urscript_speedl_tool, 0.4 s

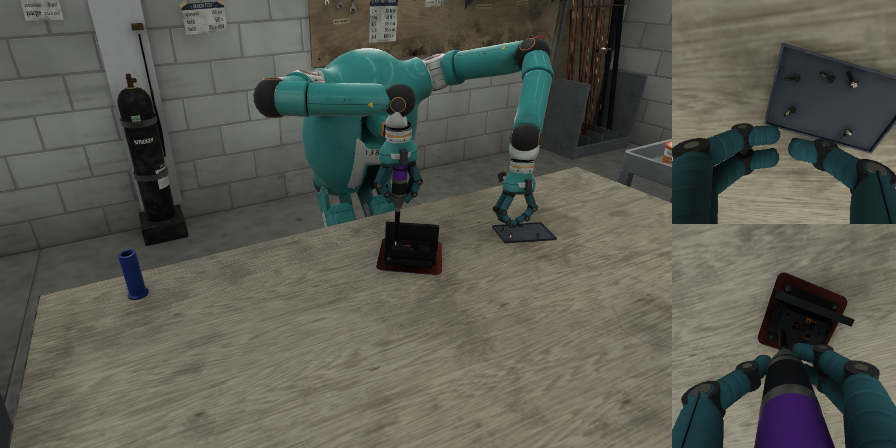R 136 477 1028, 2 100 3, 98 -3 21, 21, tips 0 -20 145, 12 16 146, -12 20 145. L 471 613 1119, -4 98 -17, 96 8 28, 7, tips 0 12 129, 12 -12 131, -12 -12 131. Base. Camera 664, -1 47 88, 100 3 0

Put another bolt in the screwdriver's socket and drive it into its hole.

speedl(in_tool([0.001, -0.001, 0.009, 0.00, 0.00, 0.00]), a=5) # right
rq_move(243) # right
set_thumb([0.000, 0.000, 0.000]) # right
set_index([0.000, 0.000, 0.000]) # right
set_middle([0.000, 0.000, 0.000]) # right
speedl(in_tool([0.000, 0.000, 0.000, 0.00, 0.00, 0.00]), a=5) # left
rq_move(242) # left
set_thumb([0.000, 0.000, 0.000]) # left
set_index([0.000, 0.000, 0.000]) # left
set_middle([0.000, 0.000, 0.000]) # left
set_base([0.000, 0.000, 0.000])
